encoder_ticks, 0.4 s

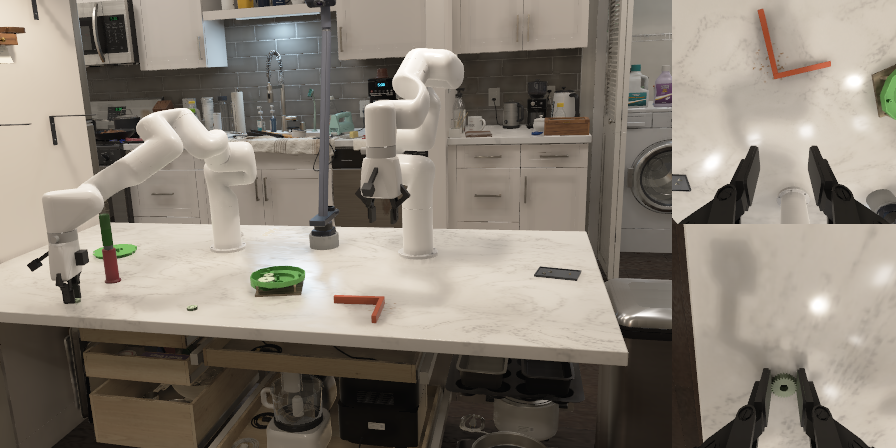R joints 22 56 -56 94 53 60 28, 615 -542 28, 0 0 -100, -98 -19 0, 27. L joints 27 -18 -21 135 -7 61 1, 439 301 220, 0 0 -100, -17 -99 0, 51. Camera 2055 645 603, -93 -27 -24, -27 96 -5
2299,2689,1410,3115,2649,2732,2365,27,2357,1846,1808,3587,1967,2748,2054,51

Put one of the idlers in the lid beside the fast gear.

2304,2676,1401,3116,2637,2742,2370,19,2357,1846,1808,3587,1967,2748,2054,51
